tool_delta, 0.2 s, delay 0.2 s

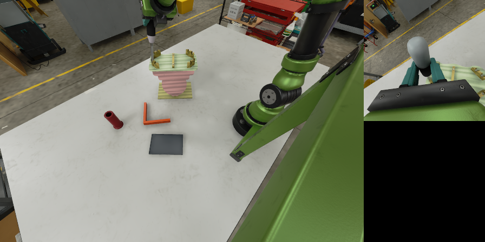R -110 186 530, -43 58 69, 89 18 41, 32. Camera 1291, 0 86 51, 100 0 0

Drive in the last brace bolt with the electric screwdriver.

R501491498498503496490
